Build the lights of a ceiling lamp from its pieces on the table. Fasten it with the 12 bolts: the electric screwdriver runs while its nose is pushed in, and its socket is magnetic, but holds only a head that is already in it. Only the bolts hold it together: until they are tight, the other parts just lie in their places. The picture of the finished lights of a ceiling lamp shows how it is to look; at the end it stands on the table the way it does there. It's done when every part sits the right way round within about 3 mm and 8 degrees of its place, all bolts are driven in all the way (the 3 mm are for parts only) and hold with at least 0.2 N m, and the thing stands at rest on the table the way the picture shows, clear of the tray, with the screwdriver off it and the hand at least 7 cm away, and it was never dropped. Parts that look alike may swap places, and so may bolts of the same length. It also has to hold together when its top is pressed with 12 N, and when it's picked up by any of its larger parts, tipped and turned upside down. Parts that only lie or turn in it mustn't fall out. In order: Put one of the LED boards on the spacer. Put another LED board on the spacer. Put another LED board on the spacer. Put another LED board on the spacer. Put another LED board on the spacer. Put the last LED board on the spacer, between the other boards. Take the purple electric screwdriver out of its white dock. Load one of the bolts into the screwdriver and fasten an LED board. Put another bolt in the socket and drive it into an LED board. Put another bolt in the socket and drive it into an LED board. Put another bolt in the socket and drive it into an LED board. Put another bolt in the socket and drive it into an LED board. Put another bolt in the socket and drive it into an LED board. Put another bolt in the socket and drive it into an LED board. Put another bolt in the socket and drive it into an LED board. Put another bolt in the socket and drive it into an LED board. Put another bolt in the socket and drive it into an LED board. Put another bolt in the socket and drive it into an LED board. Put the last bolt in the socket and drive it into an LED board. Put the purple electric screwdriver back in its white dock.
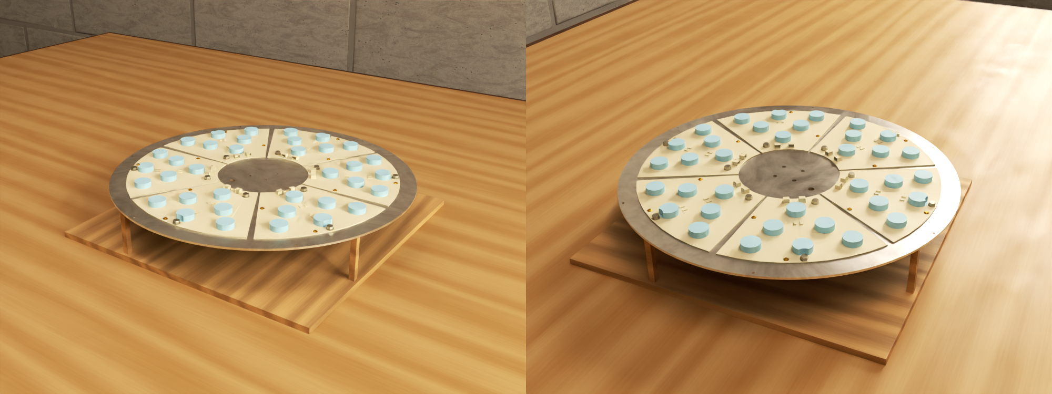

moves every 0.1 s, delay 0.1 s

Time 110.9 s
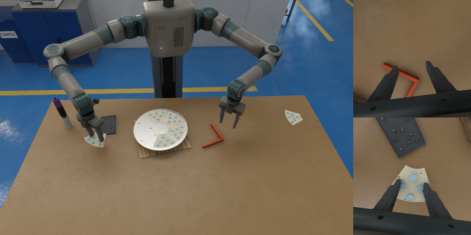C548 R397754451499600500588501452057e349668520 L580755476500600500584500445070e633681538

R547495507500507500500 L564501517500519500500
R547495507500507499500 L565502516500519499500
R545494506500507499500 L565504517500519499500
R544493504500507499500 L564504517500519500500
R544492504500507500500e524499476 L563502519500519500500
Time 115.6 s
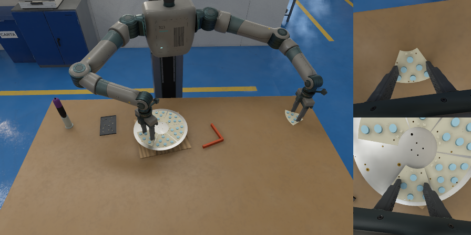C548 R465757457499600501569501428057e387675489 L688769503500600500505500400070e655678579

R499501500 L499505501
R499502501 L499503501
hold
R499501501 L499500501500501500483
R499501501e502498499 L499499501
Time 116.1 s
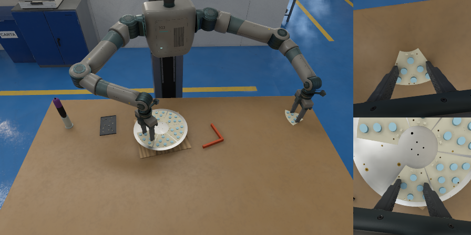C548 R464758457499600501569501428057e387676489 L688772503500600500505500400070e655678578

R499502500
R500502500
hold
L499499500500500500495
hold
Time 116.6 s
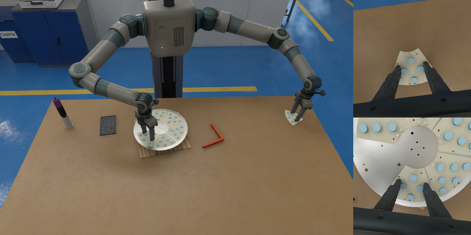C548 R464758457499600501569501428057e387675489 L688772503500600499504499400057e655678578

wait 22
L499499501
hold
hold
hold
hold
hold
hold
hold
hold
hold
hold
hold
hold
hold
hold
hold
R499502501500500500515
R499502501500500500513
hold
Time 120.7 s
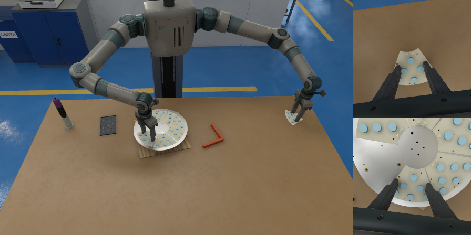C548 R464758457499600501569501428072e387675489 L688772503500600499504499400057e655678578

R499501501500500500500
R499500501 L499497501
R499497501 L499489501
R499493500500499500500 L496480500
R498488499500495500500 L486472499
R496485498500490500500 L473471499
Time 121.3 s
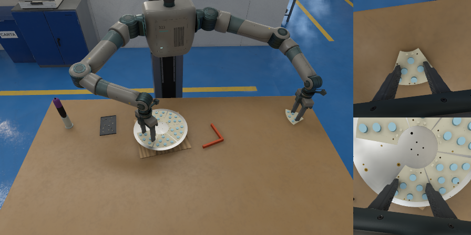C548 R465758456499600500569501428070e387675489 L688769503500600499504499400057e656677579

R494485496500484500500 L456475497500501500500
R492486493500480500500 L442481494500502500500
R490488492500478500500 L435487492
R488490492500477500500 L432490491500502501500
R488492492500476500500 L432493492500502501500
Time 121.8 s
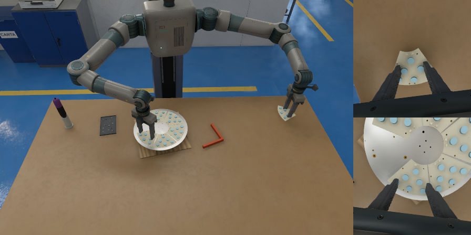C548 R462752454499600500584501446070e385672489 L669759501501600499502499400057e657673585

R489494491500476500500 L432495493501503501500e498500488
R489495490500476500500e497494501 L432495494501503501500
R489495490500476500500 L433494494500503501500
R489495491500476500500 L433493494500503501500
R489497493500476500500 L433495496500503501500
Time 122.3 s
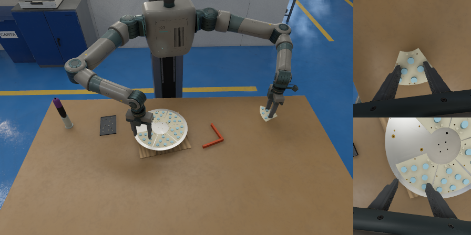C548 R457749450499600500598501481070e383669490 L640757498501600499498499400057e657672581

R490497493500477500500 L434495495500503501500
R490497493500477500500 L435495494500503501500
R491497492500476500500 L435495492500503500500
R490498492500476500500 L435496490500503500500
R490498491500476499500 L434496491500503500500
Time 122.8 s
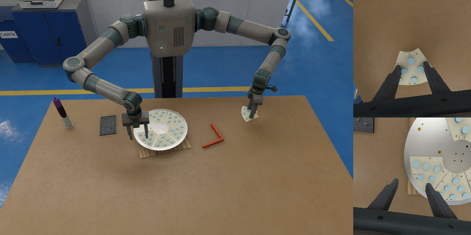C548 R453748447499600500599501517070e382668491 L611755496500600499494499400057e653675569

R490498491500476499500e499497500 L434497492500504501500
R491497492499476500500 L435496492500504501500e476506455
R491497493499476500500 L435497491500504501500
R491497493499476500500 L435497492500503500500
R490499493500477500500 L434498493500503500500
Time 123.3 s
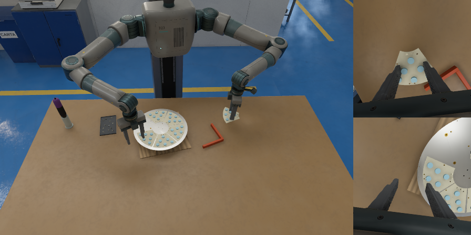C548 R449747443500600500585500552070e380667492 L582754492500600499489499401057e643678551

R491498493500477500500 L433497493500503500500
R491498493500476500500 L433495492500504501500
R492498493500476500500 L433494492500504501500e456503454
R491498492500476500500 L433492492499503501500
R491498492499476500500 L432493493499503500500
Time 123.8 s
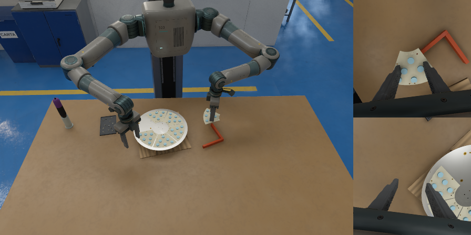C548 R445747439500600500561500579070e379667492 L552753488500600500483500401057e626682531

R491497492499476500500 L432494494499503500500
R491497493499477500500 L434495495500503500500
R491497492500477500500 L436495495500503501500
R490497491500476500500 L437494494500503501500
R490497490500476501500e504497498 L437493492499503501500
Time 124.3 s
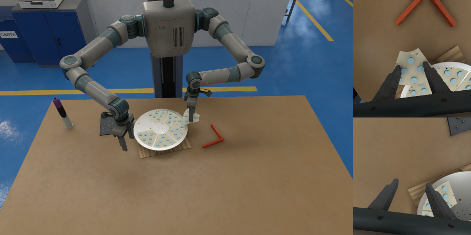C548 R440747435500600500528500596070e378667493 L523750486500600499479499402057e603683514

R489498489500476501500 L435493491499503500500
R488498488499477500500 L434494492499503500500
R486498487499478500500 L433496494
R485497486499481500500 L433495494499502501500
R487496488500487500500 L434495494499502501500
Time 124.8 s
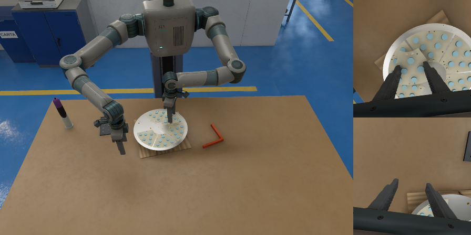C548 R435746430500600500492500600070e379666493 L494748482500600500475500403057e575682504

R490497491 L436497493499502501500
R494497495 L439503493499502501500
R497498498 L446510493499502501500
L461517495
L477521497e474508502
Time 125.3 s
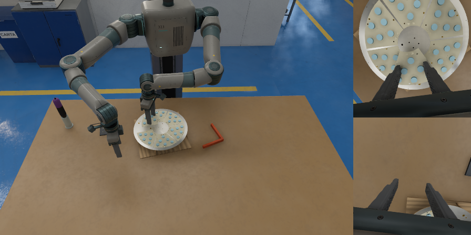C548 R430746426501600500481500598070e379666493 L465749479500600500472500404057e548682501

Re502500498 L491519499
L498514501
L501507501
L501502501
hold
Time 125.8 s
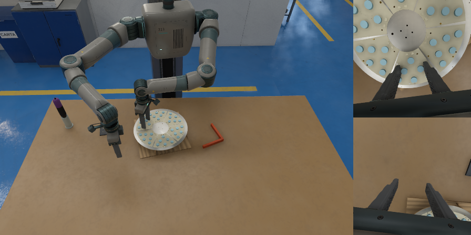C548 R430746426501600500481500598070e379666493 L459756479499600499471499404057e542686502

hold
hold
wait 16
L501500501
L501501500
L501502500
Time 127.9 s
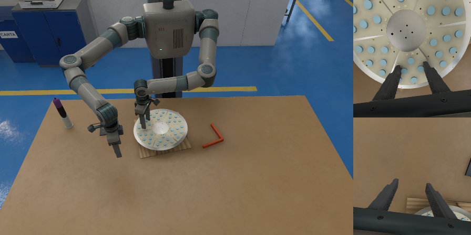C548 R430746426501600500481500598070e379666493 L459757479499600499471499404057e542687502

hold
L501502501
L501502501
L501502502
L501502501
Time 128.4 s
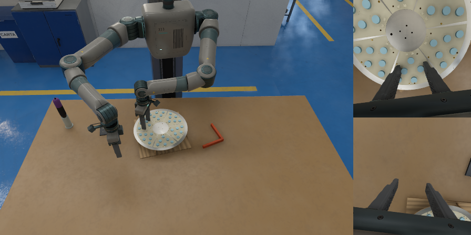C548 R430746426501600500481500598070e379666493 L459758478499600499471499404057e542687502

L501503501
hold
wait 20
L501503501499500499514
L501503501499500499513
hold
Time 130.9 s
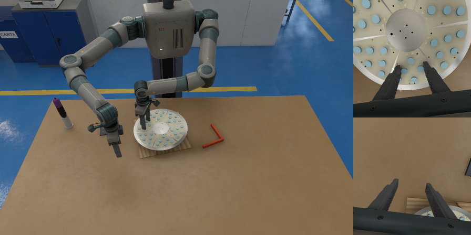C548 R430745426501600500481500598070e379666492 L459758478499600499471499404057e541688502

hold
hold
hold
hold
L501498503500499500500
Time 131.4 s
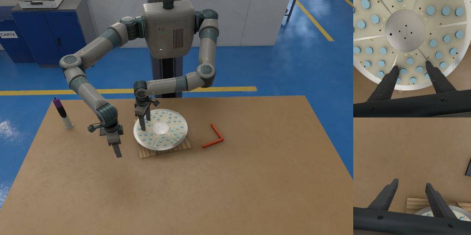C548 R430746426501600500481500598070e379666492 L459758478500600499472499404069e541687502

L502491503500498500500
L505483506500492500500
L509477509499483500500
L514478514500474501500
L519482518500467501500
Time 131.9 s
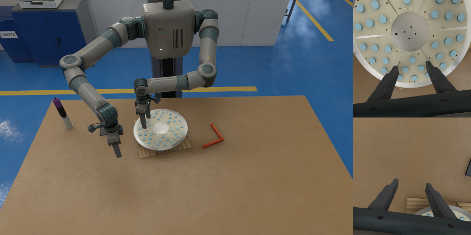C548 R430746426501600500481500598070e379666493 L461754479500600499481499402070e543686502

L521486520501463500500
L521490521501462500500
L520492520501462500500e519505501
L521494519501461500500
L521494520501461500500
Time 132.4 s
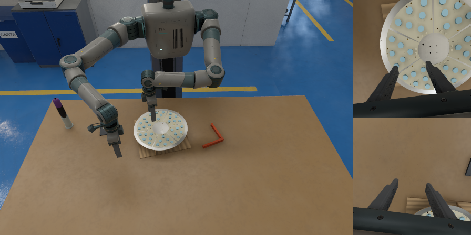C548 R430746426501600500481500598070e379666493 L469748487500600499534499406070e553687502

L522495520501461500500
L524496523501462500500e522505503
L527497526501462500500e526494501
L527497526501470499500
L525497525501480499500
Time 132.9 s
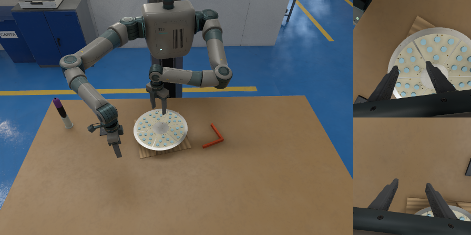C548 R430746426501600500481500598070e379666493 L479746496499600499581500441070e563689502

L517497518501490500500
L510498510
hold
hold
hold
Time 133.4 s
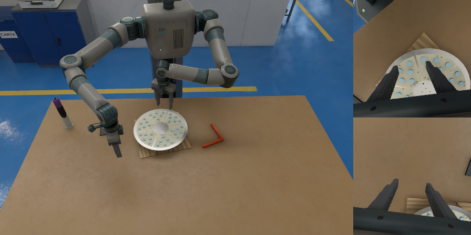C548 R430745426501600500481500598070e379666493 L486746503500600500590500457070e570689503

hold
hold
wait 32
B499499500
B496493499
B491483496
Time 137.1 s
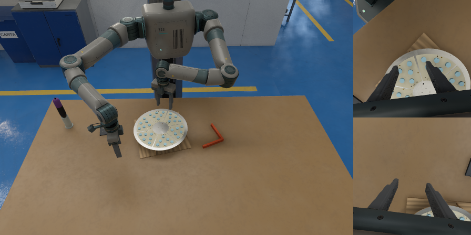C548 R430746426500600500481500598070e379666493 L486746503500600500590500457070e570689503

B485471494
B479461492
B475453490
B472448488
B471446488
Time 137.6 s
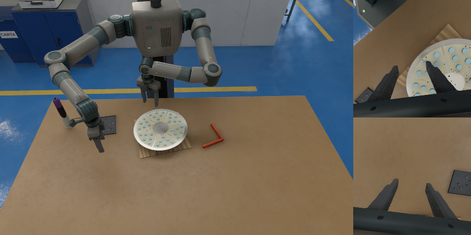C548 R403745435500600500484500599070e357666501 L461746510500600500589500454070e549689507

B471446489
B472448489
B475453490
B479461491
B484470493
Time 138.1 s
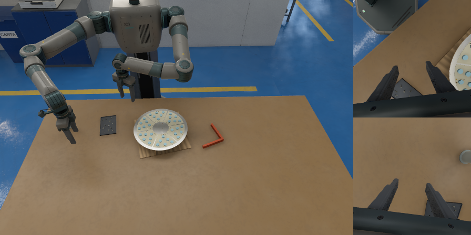C548 R366746448501600500488500599070e322666517 L427746521500600500587500451070e514689515

B490481495
B496491498
B500492498
B502483497
B503471495
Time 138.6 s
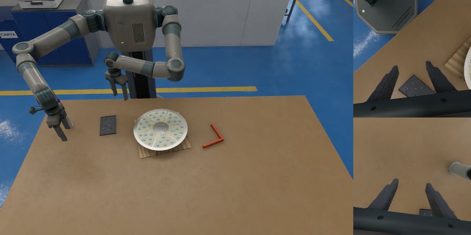C548 R355745451500600500489500599070e310666522 L418746523499600500586501450070e502689517

B504459492
B505450489
B505444489
B505442489
B505442489
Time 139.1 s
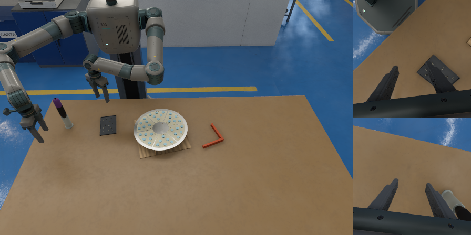C548 R323746449501600500493500600070e283666522 L387746519500600500585500447070e475689510

B505445488
B505450489
B504458491
B503468494
B502480496
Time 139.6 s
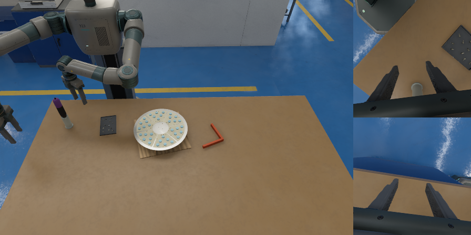C548 R289746448501600500497500600070e251666523 L356746516500600500582500443070e442689503

hold
hold
hold
hold
hold
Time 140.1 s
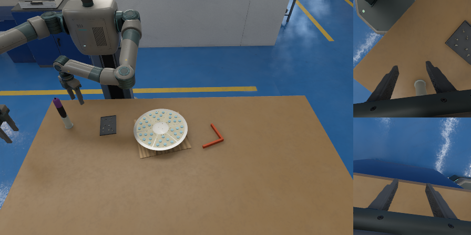C548 R286745448500600500497500600070e246666523 L354746516500600500582500443070e437689502

hold
hold
hold
hold
hold
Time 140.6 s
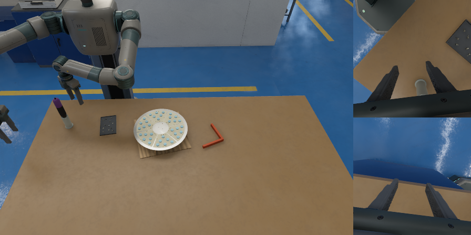C548 R285745448501600500497500600070e245666523 L353746516500600500582500443070e436689502

hold
hold
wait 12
L501498501500500500510
L500493499
L498488495500499500500
